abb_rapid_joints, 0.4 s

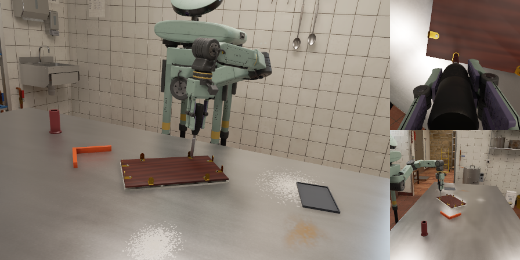R joints -91 110 73 114 64 93 -77, 596 196 144, 4 -3 -100, 76 -64 6, 34. Torso joints 543. Base. Camera 1494 492 403, -91 -30 -29, -34 94 8
MoveAbsJ [-91.4,110.2,73.3,113.6,64.2,93.2,-76.6], vmax, fine, tool0;
g_MoveTo 33.6;
Set_torso [543.4];
Set_base [0.0,0.0,0.0];

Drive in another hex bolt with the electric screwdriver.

MoveAbsJ [-91.4,110.1,73.4,113.9,64.3,93.0,-76.8], vmax, fine, tool0;
g_MoveTo 0.4;
